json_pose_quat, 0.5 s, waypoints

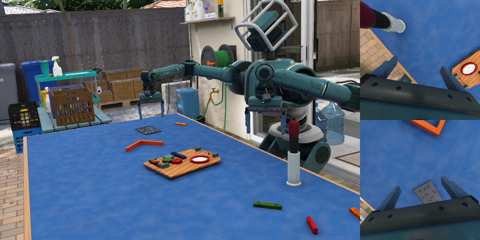R 516 -355 111, 0 0 -100, 98 -20 0, 105. L 330 376 162, 0 0 -100, 70 -71 0, 110. Base. Camera 1078 1418 520, -37 -90 -23, -92 39 -7
{"right": {"position": [0.516, -0.355, 0.111], "rotation": [0.000, 0.776, 0.631, 0.001], "gripper": 0.105}, "left": {"position": [0.330, 0.376, 0.162], "rotation": [0.002, 0.925, 0.381, -0.001], "gripper": 0.110}, "base": [0.000, 0.000, 0.000]}

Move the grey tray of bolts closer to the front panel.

{"right": {"position": [0.508, -0.470, 0.098], "rotation": [0.000, 0.675, 0.737, -0.002], "gripper": 0.109}}
